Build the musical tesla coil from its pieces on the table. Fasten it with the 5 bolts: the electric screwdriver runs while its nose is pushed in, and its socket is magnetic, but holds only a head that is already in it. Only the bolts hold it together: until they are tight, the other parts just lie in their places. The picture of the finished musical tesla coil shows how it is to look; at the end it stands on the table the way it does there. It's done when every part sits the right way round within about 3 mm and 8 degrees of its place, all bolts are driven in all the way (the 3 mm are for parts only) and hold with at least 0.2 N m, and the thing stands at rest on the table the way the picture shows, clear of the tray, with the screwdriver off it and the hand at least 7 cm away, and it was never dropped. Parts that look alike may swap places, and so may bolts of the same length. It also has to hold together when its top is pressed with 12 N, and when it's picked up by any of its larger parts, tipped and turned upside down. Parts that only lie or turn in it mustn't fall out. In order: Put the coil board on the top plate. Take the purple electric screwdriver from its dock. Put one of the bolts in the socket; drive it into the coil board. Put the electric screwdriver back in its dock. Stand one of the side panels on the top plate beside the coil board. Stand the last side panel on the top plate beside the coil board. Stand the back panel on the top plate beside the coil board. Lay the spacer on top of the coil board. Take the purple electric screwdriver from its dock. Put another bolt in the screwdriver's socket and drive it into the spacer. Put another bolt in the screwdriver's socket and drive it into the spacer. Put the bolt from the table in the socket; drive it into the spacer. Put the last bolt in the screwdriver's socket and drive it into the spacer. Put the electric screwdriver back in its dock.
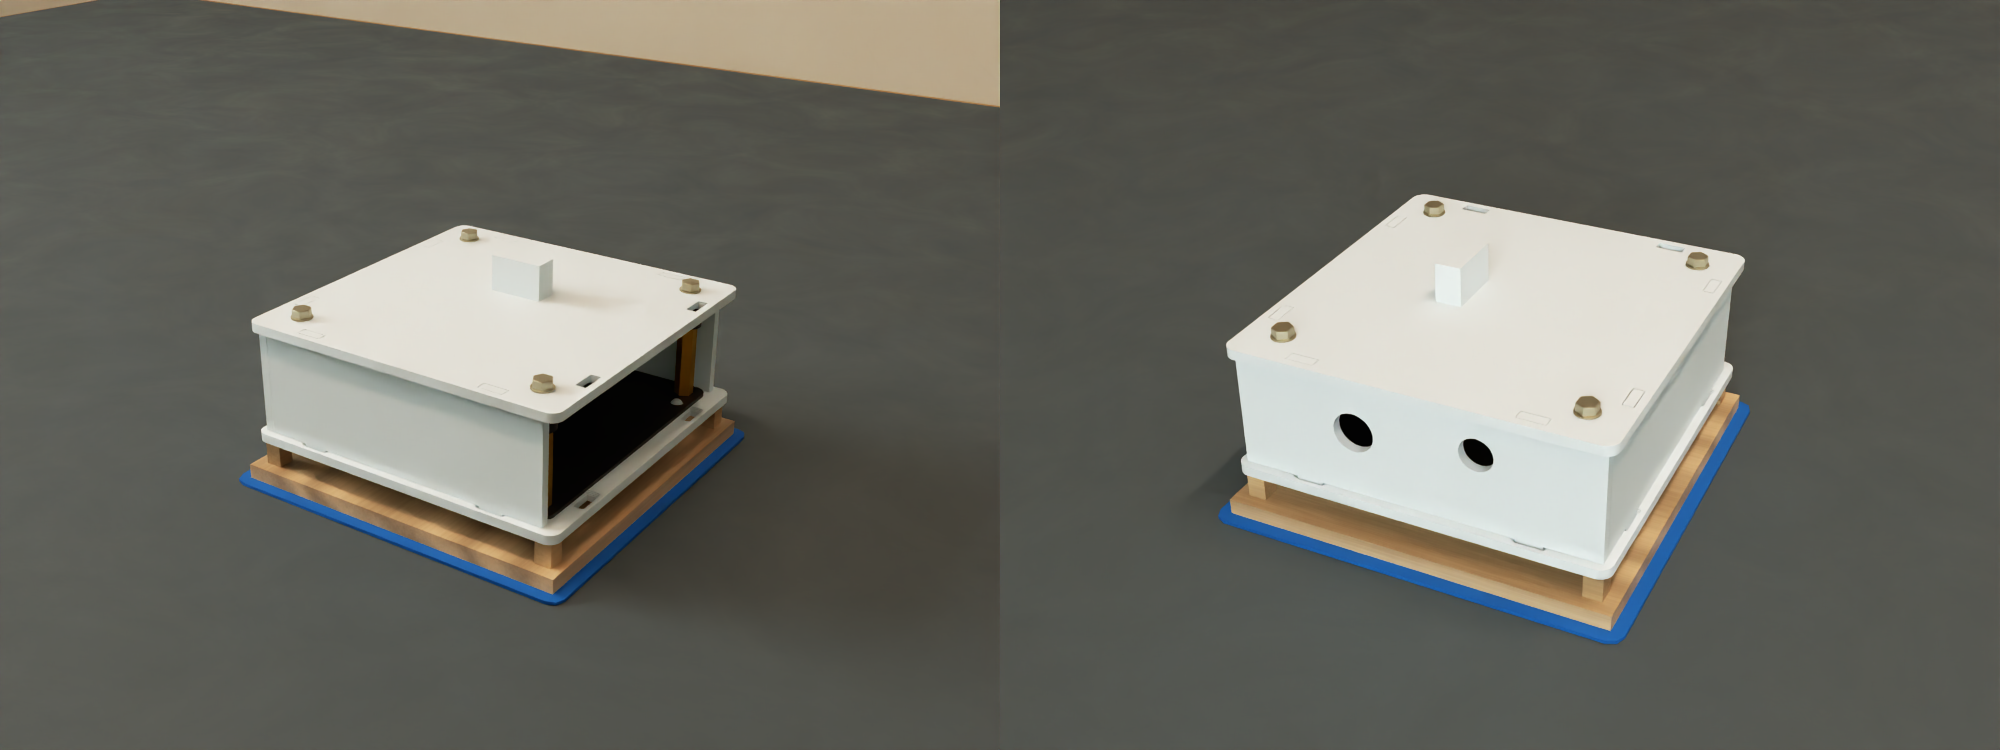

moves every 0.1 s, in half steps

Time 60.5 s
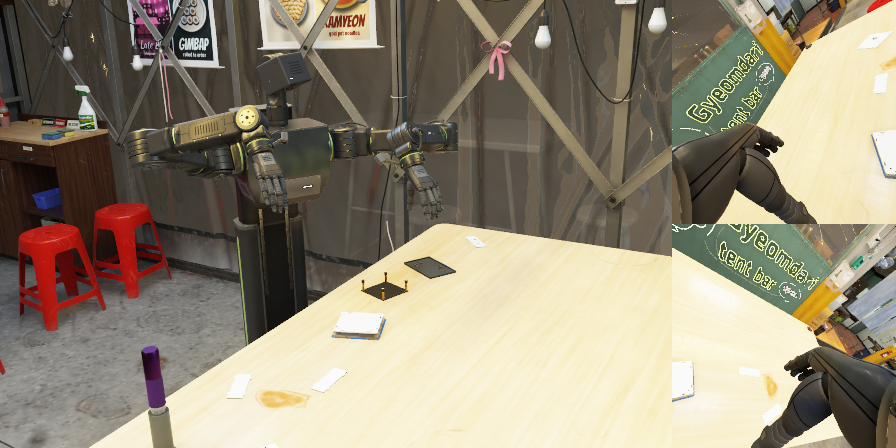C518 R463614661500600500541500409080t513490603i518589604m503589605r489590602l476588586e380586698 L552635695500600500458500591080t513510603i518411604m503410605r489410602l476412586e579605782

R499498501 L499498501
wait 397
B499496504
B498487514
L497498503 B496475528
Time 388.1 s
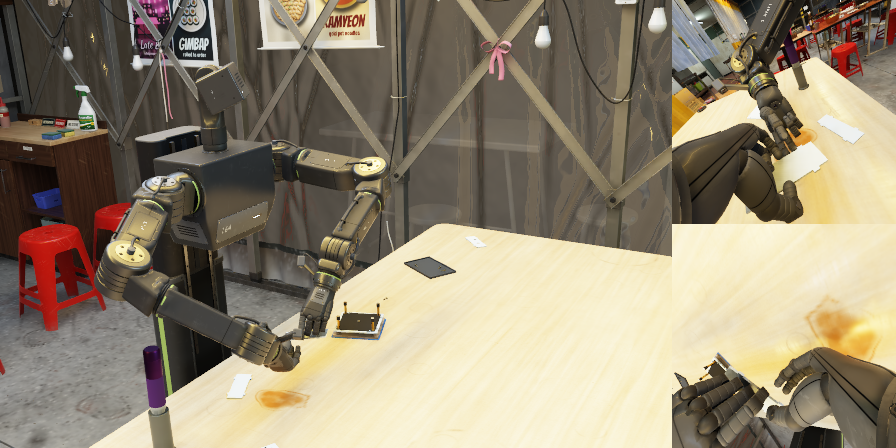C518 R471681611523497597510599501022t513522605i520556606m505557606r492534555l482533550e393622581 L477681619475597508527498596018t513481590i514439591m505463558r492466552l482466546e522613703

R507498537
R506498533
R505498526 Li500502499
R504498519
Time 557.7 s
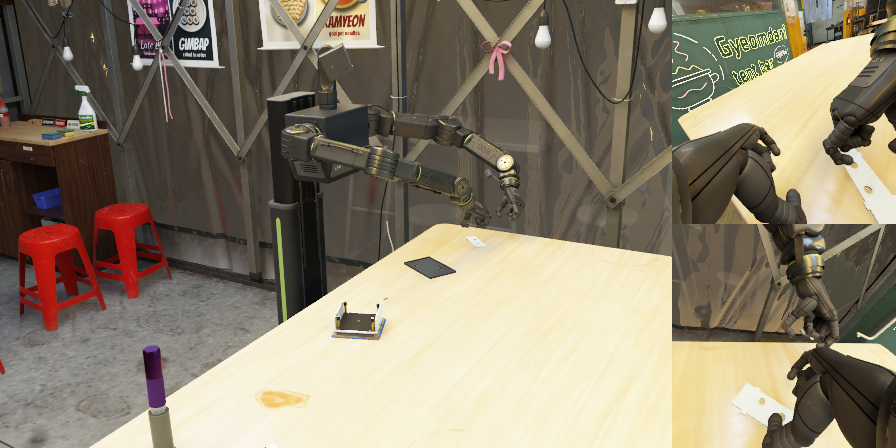C518 R613692826493597525598502520029t513510591i513568591m505537562r492534556l482533550e532622777 L639688831461591483458500591029t513490591i513432591m505463562r492466555l482467550e602626914

R497524500
R496536498
R496548498
R497554497
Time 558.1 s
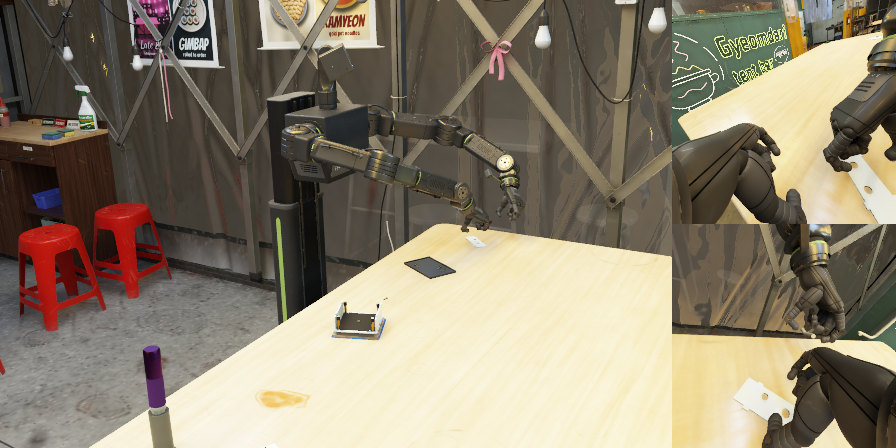C518 R613697826493597525598502520029t513510591i513568591m505537562r492534556l482533550e532625779 L639689831461591483458500591029t513490591i513432591m505463562r492466555l482467550e602626914

R499548499
R497536500
R497522500501502499500
hold
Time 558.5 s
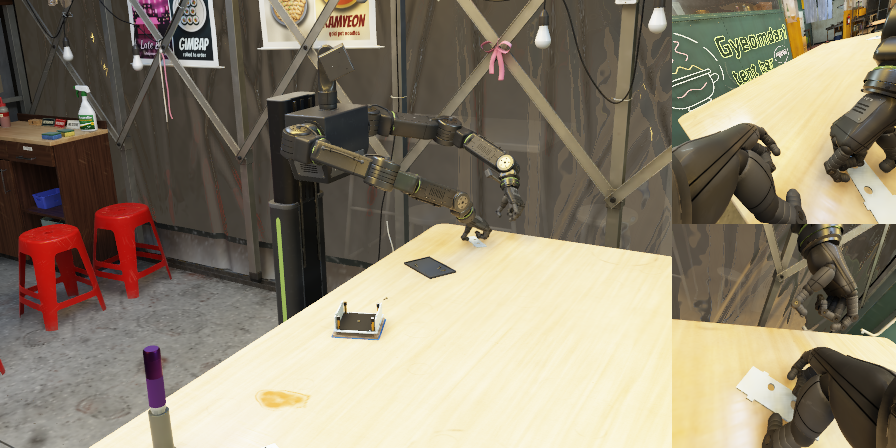C518 R614704826493597525598502520029t513510591i513568591m505537562r492534556l482533550e532630781 L639689831461591483458500591029t513490591i513432591m505463562r492466555l482467550e602626914

hold
R497498500500500500500
hold
R496498501
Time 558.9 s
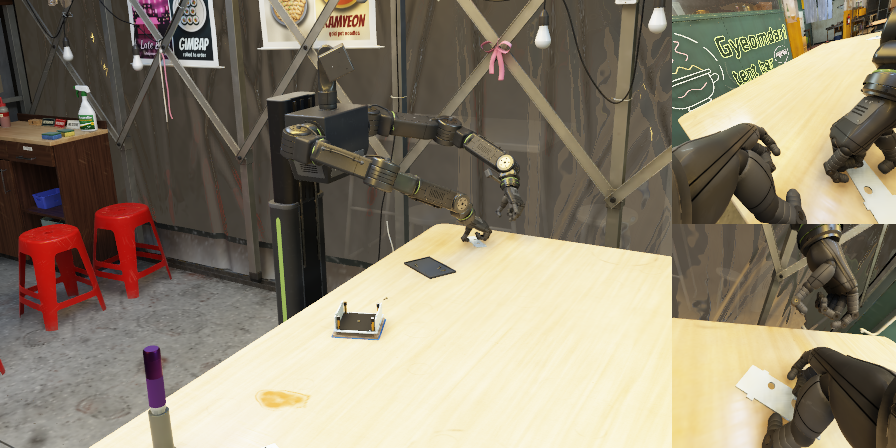C518 R614705826493597525598502520029t513510591i513568591m505537562r492534556l482533550e532631781 L639688831461591483458500591029t513490591i513432591m505463562r492466555l482467550e602626914

hold
hold
R497502500
R497504500
R497506500
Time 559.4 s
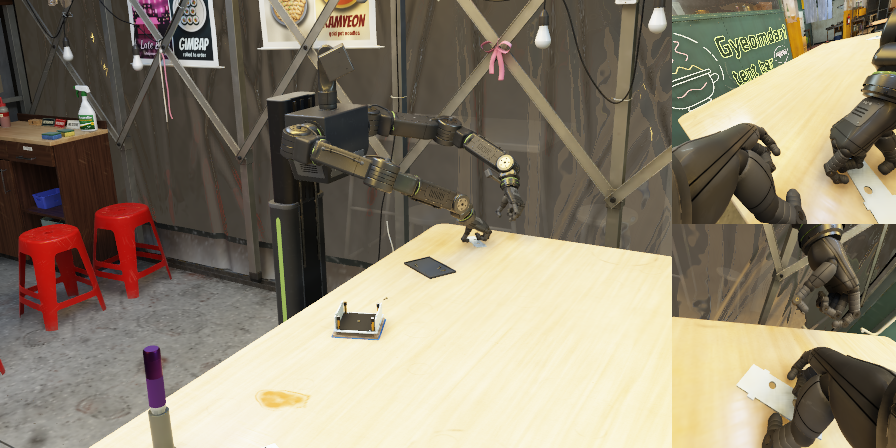C518 R614705826493596525598502520029t513510591i513568591m505537562r492534556l482533550e532631781 L639689831461591483458500591029t513490591i513432591m505463562r492466555l482467550e602626914

R497508500
R497508500
R497498500
hold
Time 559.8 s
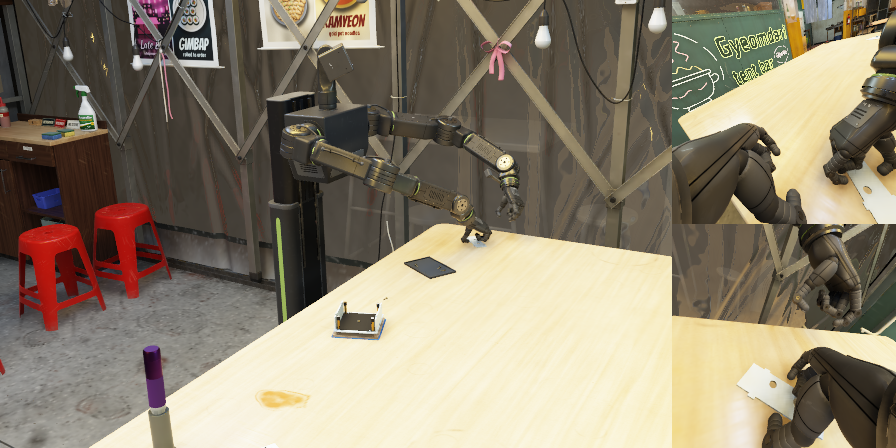C518 R614706826493597525598502520029t513510591i513568591m505537562r492534556l482533550e532632781 L639688831462591482458500591029t513490591i513432591m505463562r492466555l482467550e602626914

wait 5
Rt500501500
R496500498i499501501
hold
Rt501502500i500498501
Rt500502500i500499500
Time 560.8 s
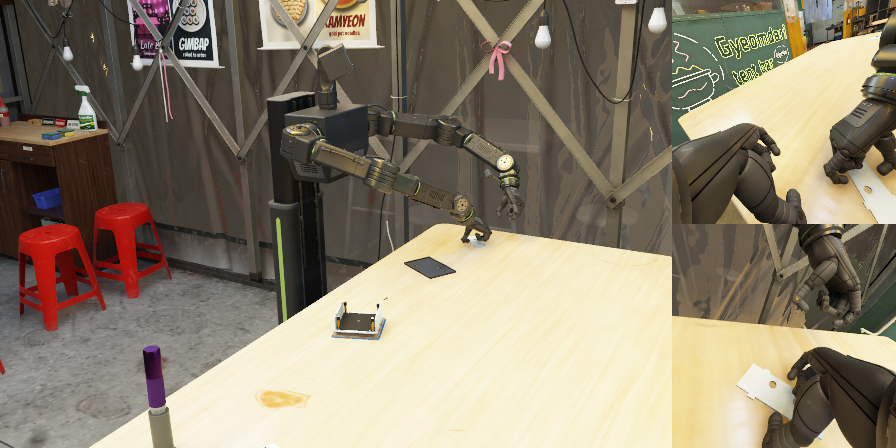C518 R614706826493597525598501520028t513512591i513568592m505537562r492534556l482533550e532632781 L639688831461591482458500591029t513490591i513432591m505463562r492466555l482467550e602626914

Rt500503499i500497499m500500498r500500498l500500498
Rm500500497
Rt500502500r500500497l500500498
Ri500498500m500500497l500500498
Rt500501500
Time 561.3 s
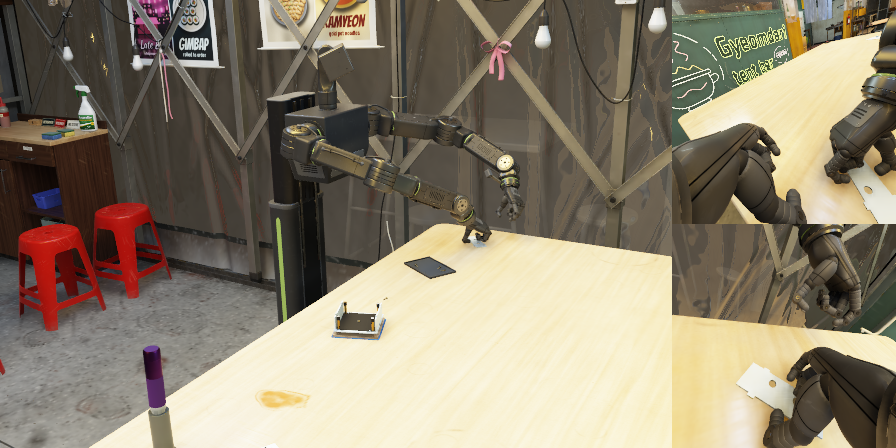C518 R614706826493597525598502520023t513515590i513565591m505537559r492534553l482533547e532632781 L639688831461591483458500591029t513490591i513432591m505463562r492466555l482467550e602626914

R496500501r500501499
Rt500501500i500499500r500501499
Rt500502500i500499500r500501499
hold
Ri500499500
R497500500t501501500i500499500
Rt501501500i500498500
hold
Rt500501500
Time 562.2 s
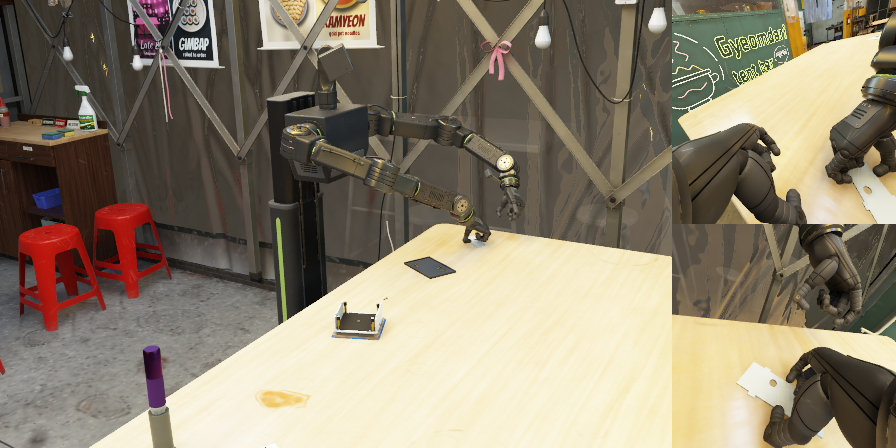C518 R614706826493597525598502520018t514518590i514562590m505537558r492535552l482533547e532632781 L639688831461591483458500591029t513490591i513432591m505463562r492466555l482467550e602626914

Rt500501500
Ri500499500
R496500501t500501500
hold
Rt500502500i500498500
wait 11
R496500498500504500500
R494500497500508500500
R492500494500518500500
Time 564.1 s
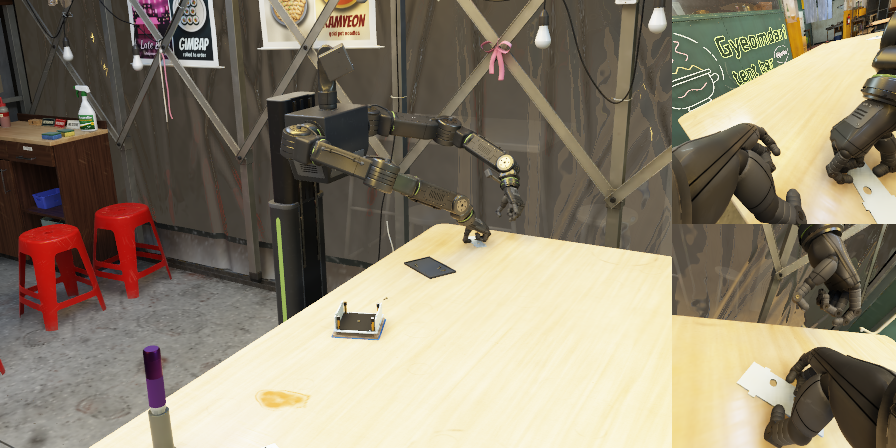C518 R614706826494597525598502518018t514518590i514561590m505537558r492535552l482533547e532631781 L639688831461591483458500591029t513490591i513432591m505463562r492466555l482467550e602626914

R490500490500528500500
R486498485500538500500
R485500484500544500500
R484500482500548500500
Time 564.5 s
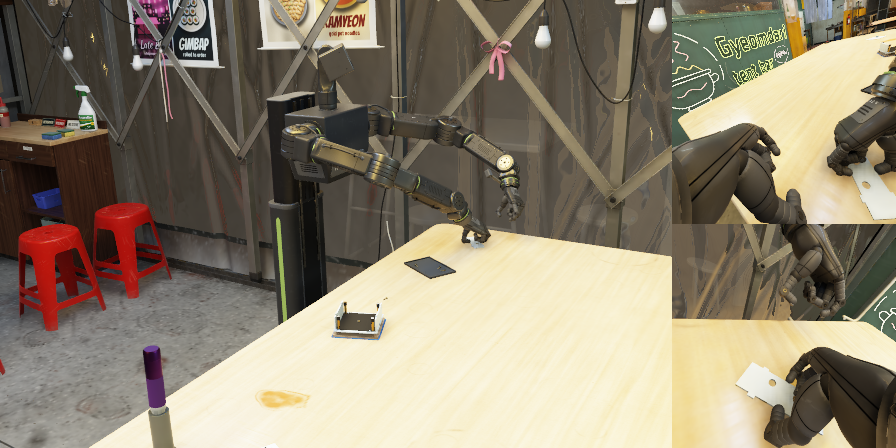C518 R613706824498597526600502500018t514518590i514561590m505537558r492535552l482533547e532628780 L639688831461591482458500591029t513490591i513432591m505463562r492466555l482467550e602626914

R485498484500550500500
R485498484501550499500
R486500483501552499500
R485500484499552499500
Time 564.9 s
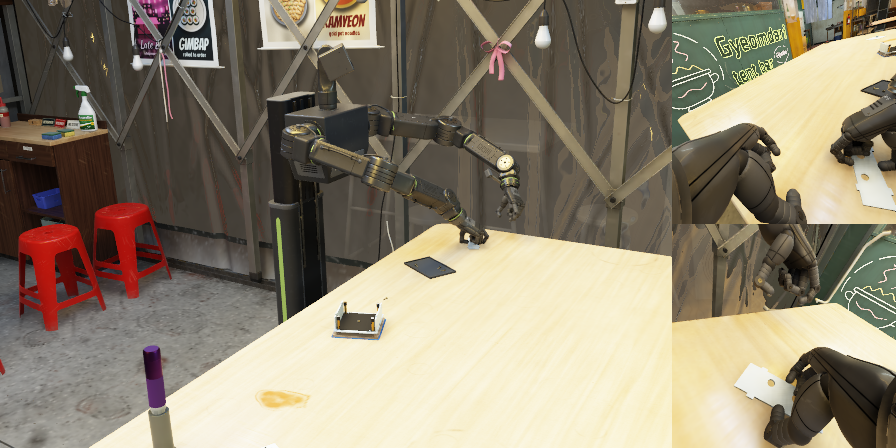C518 R611706821505597526596502474018t514518590i514561590m505537558r492535552l482533547e530630777 L639688831461591483458500591029t513490591i513432591m505463562r492466555l482467550e602626914

R485500481499552499500
R485500481499550499500i500498500
R485500481500550500500
R486500483500550500500
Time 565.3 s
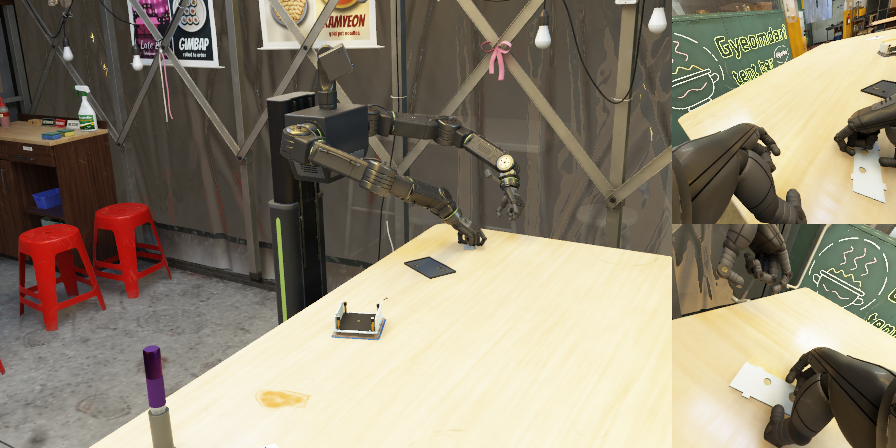C518 R609706818512597523586501448018t514518590i514561591m505537558r492535552l482533547e529633777 L639688831461591483458500591029t513490591i513432591m505463562r492466555l482467550e602626914

R486500485500548500500
R488500487500542500500
R489500488500532500500
R492500491500522500500
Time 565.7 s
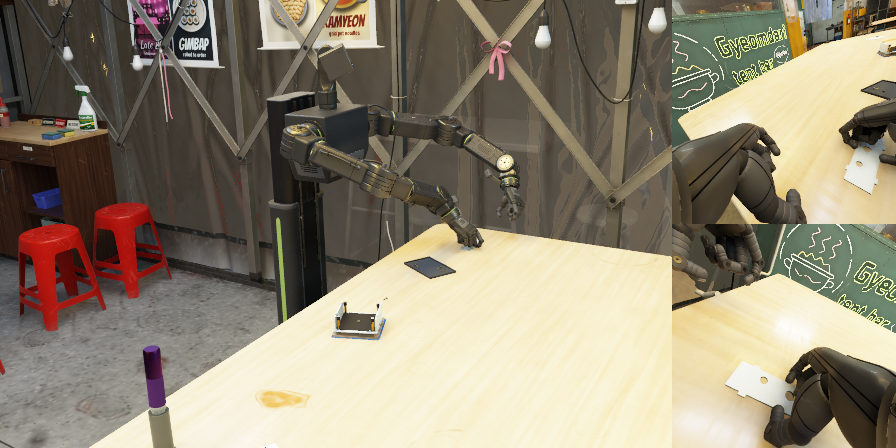C518 R608706816517597520571502430018t514518590i514561591m505537558r492535552l482533547e529635778 L639688831461591483458500591029t513490591i513432591m505463562r492466555l482467550e602626914

hold
hold
hold
hold
hold
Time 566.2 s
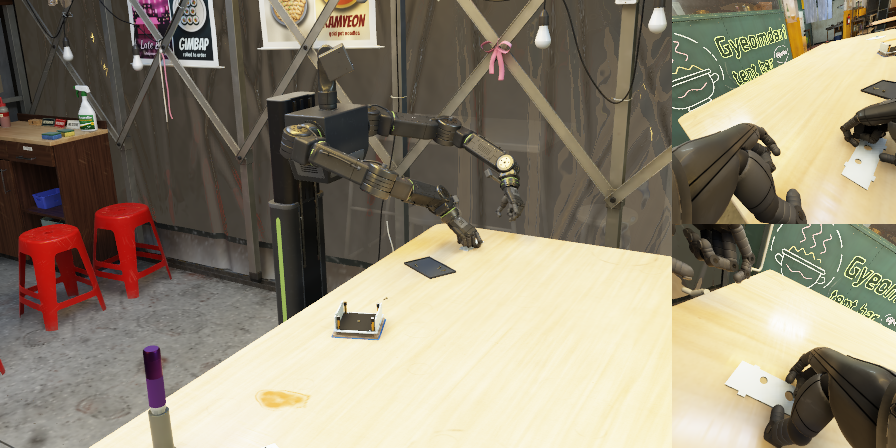C518 R607706815518597519567502426018t514518590i514561591m505537558r492535552l482533547e529635779 L639688831461591483458500591029t513490591i513432591m505463562r492466555l482467550e602626914

Re490526501
Rt500501500i500499500
Rt501500500i500499500
Rt500499500i500501500
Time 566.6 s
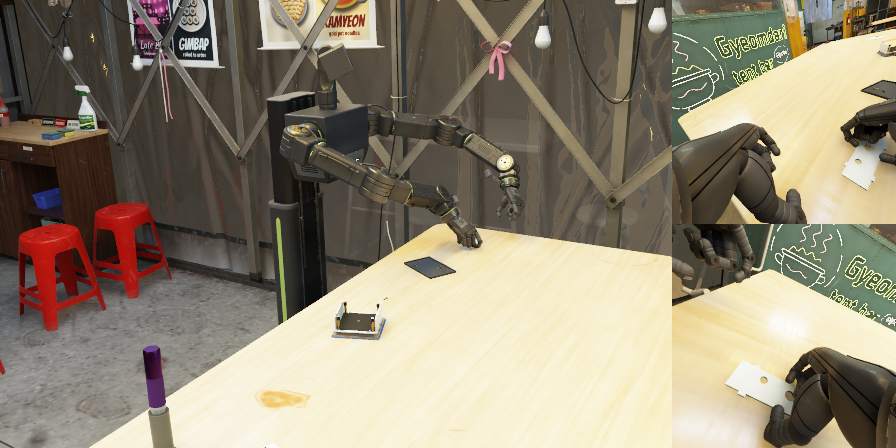C518 R607706815518597519567502426018t514518590i514561591m505537558r492535552l482533547e528638778 L639688831461591483458500591029t513490591i513432591m505463562r492466555l482467550e602626914

Rt500498500i500502500
R497500500t499497500i499503500
Rt499496500i499504500
Rt498493501i499507501m500500502r500500501l500500501
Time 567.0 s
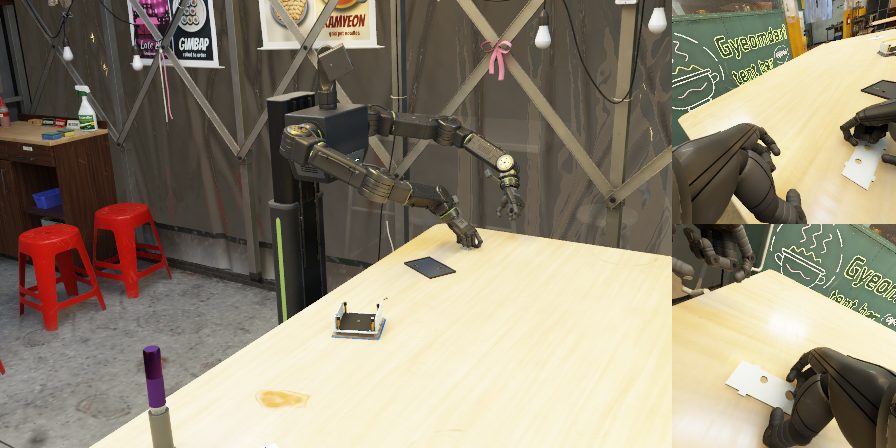C518 R607706815518597519567502426023t513515590i514564590m505537558r492535552l482533547e528638778 L639688831461591483458500591029t513490591i513432591m505463562r492466555l482467550e602626914

Rt498493501i499507501m500500503r500500502
Rt498493500i499507501m500500503l501499502
Rm500500502r500500502l500500501
Rt499495499m500500502l500500501
Rt500498500i500500501r500499502l500500502
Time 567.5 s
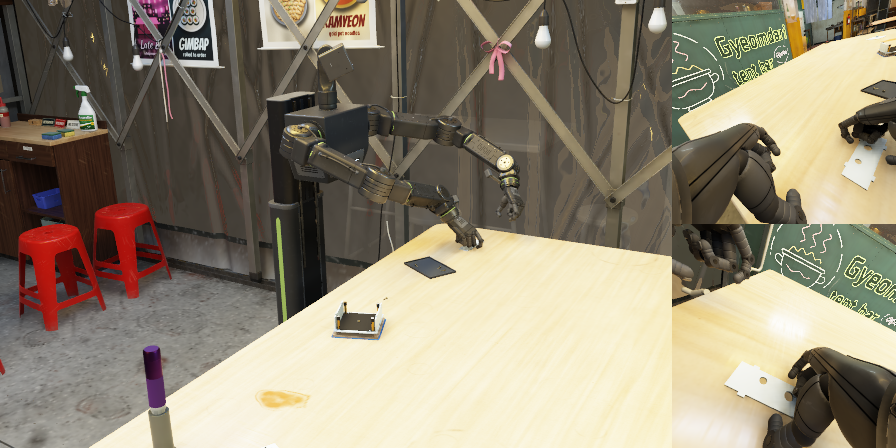C518 R607706815518597519567502426031t512510591i513571591m505537562r492534555l482533549e528638778 L639688831461591483458500591029t513490591i513432591m505463562r492466555l482467550e602626914

Rt500501500i500497500m500499500r500499501l500500501
Rt501502500m500500498r500500499l501500499
Ri500496500m500500497r500500498
Rt500503500i500497500r500500498l501500498
Rt500502500m500500498r500500498l500501499
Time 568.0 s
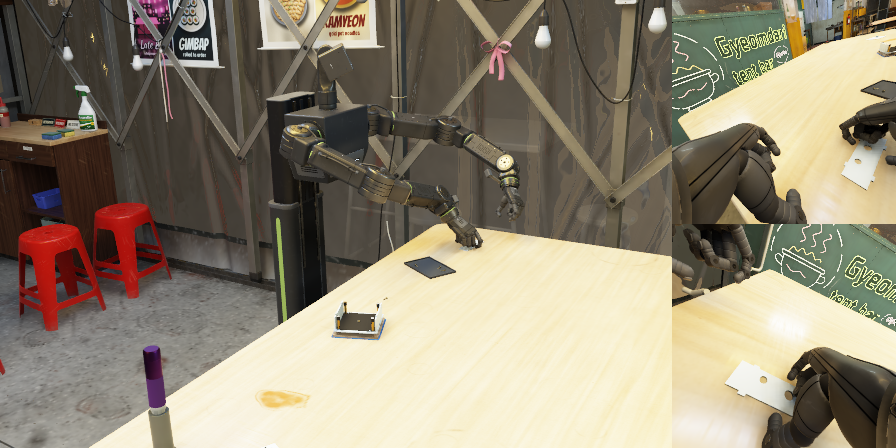C518 R607706815518597519567502426028t513511591i513567591m505537559r492534553l482533548e528638778 L639688831461591482458500591029t513490591i513432591m505463562r492466555l482467550e602626914

Ri500499500
R499496499t500501500
R499488499m500500501r500500501
R499474499i500501500
R497460500t500499500i500502500m500500504r500500502l500500501
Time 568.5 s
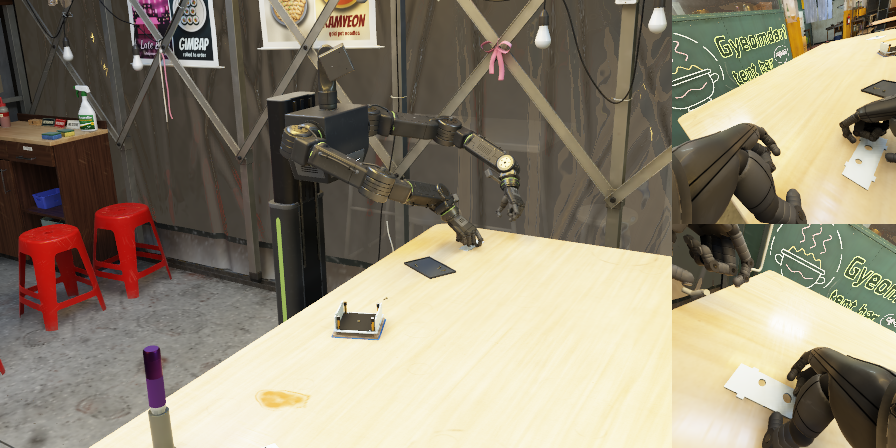C518 R607704815518597519567502426027t513512591i513567591m505537560r492534553l482534548e528637778 L639689831461591483458500591029t513490591i513432591m505463562r492466555l482467550e602626914

R496454501r500500502
R496458501l500500501
R497466500l500500501
R497476500r500500501
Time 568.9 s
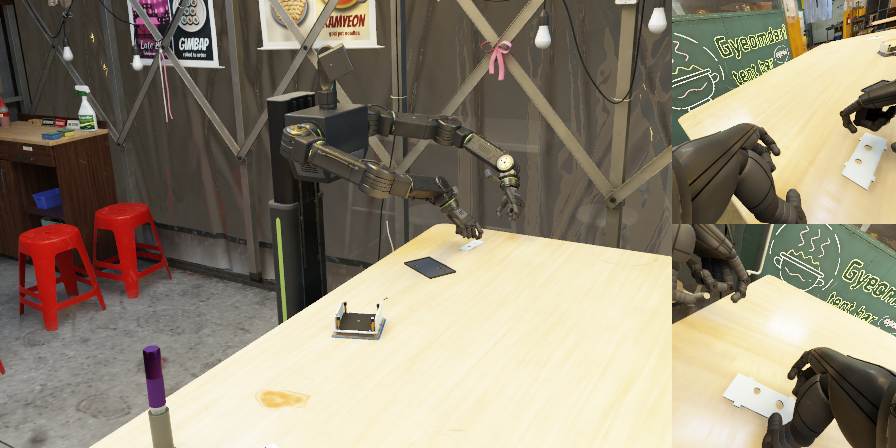C518 R607698815518597519567502426029t513511591i513568591m505537563r492534555l482534549e528634776 L639688831461591483458500591029t513490591i513432591m505463562r492466555l482467550e602626914

R499484501
hold
Rl500499501
hold
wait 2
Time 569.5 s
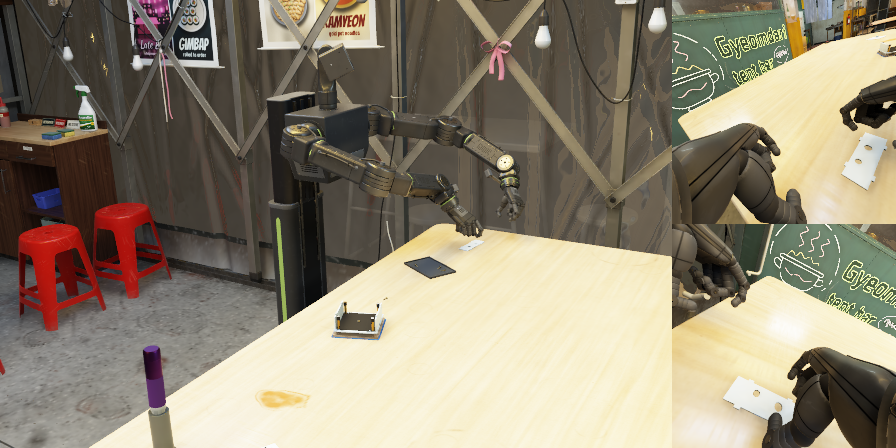C518 R607696816518597519567502426029t513511591i513568591m505537563r492534556l482533550e528633776 L639688831461591483458500591029t513490591i513432591m505463562r492466555l482467550e602626914

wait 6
Rt501498503i500501504m500500503
Rt502493509i501512510m499503517
Rt499486513i502516513m499521536
Rt499482510i506519508m500541538
Ri506513502m501549525
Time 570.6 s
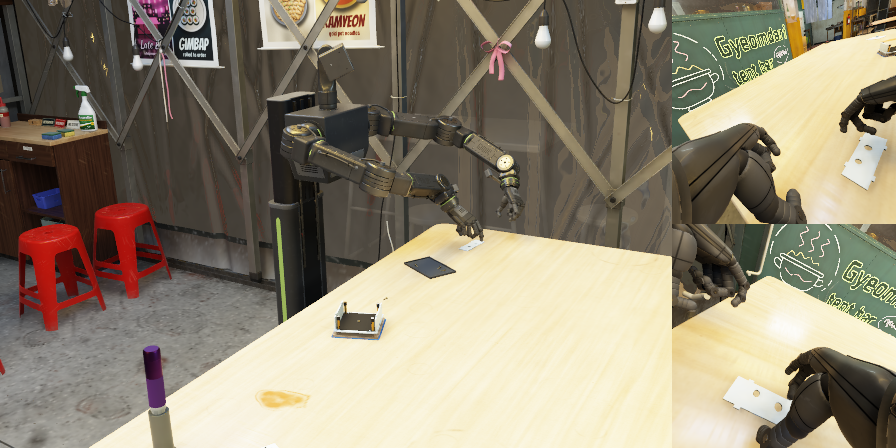C518 R607696816518597519567502426051t514501602i514583603m504545590r492534556l482533550e528633776 L639688831461591483458500591029t513490591i513432591m505463562r492466555l482467550e602626914

Rt500492499i504505499
Rt500497499i502499500
Rm500506499
hold
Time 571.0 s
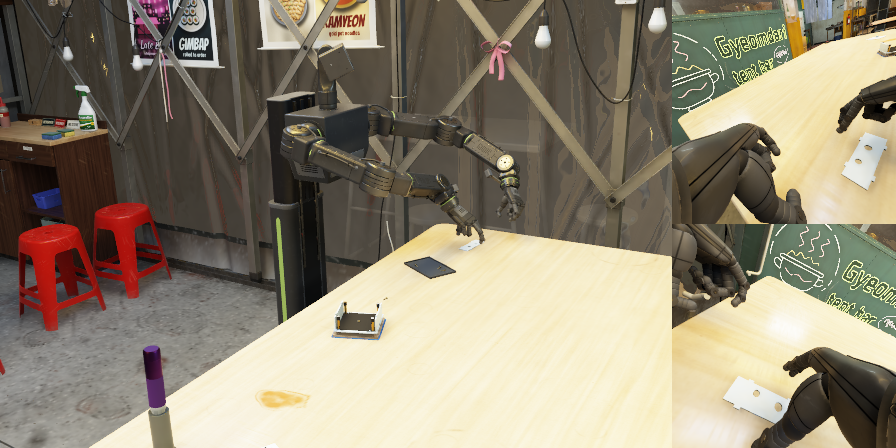C518 R607696816518597519567502426080t513490603i519588605m505588606r492534556l482533550e528633776 L639688831461591483458500591029t513490591i513432591m505463562r492466555l482467550e602626914

hold
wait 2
Le497512497
Le494526500
Le491538503
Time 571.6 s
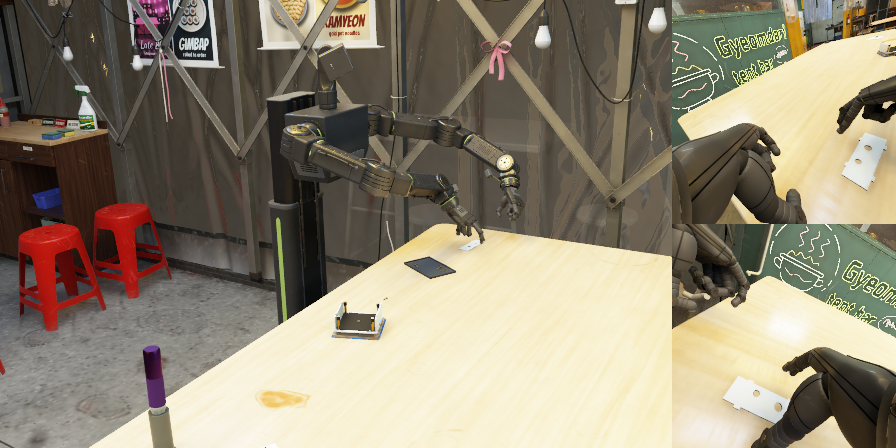C518 R607696816518597519567502426080t513489603i519586605m505589605r492534556l482533550e528633776 L639688831461591483459500591029t513490591i513432591m505463562r492466555l482467550e602627915

L497498500e490544501
Le487548501
Le486546497
hold
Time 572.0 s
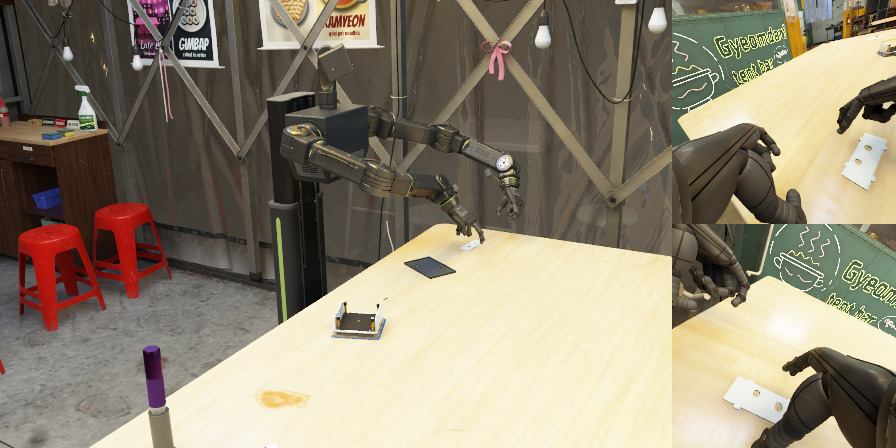C518 R607696816518597519567502426080t513489603i520586605m505589605r492534556l482533550e528633776 L639688831461591483459500591029t513490591i513432591m505463562r492466555l482467550e600634915

hold
hold
hold
L497498500
hold
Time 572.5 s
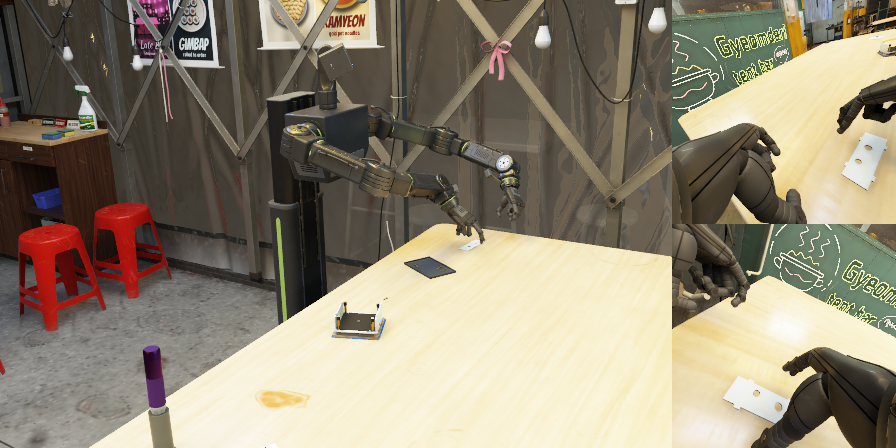C518 R607696816518597519567502426080t513489603i520587605m505589605r492534556l482533550e528633776 L639689831461591483458500591029t513490591i513432591m505463562r492466555l482467550e599636915

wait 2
R497496497503500500500t500510501i500495500m500494500
R496494496507502502500t500516501i500490500m500488500 L493498498
R495490491515506505500t500516501i500490500m500488500 L492498497501498499500
R491486487524512508500t500513500m500488500 L487498495501496499500
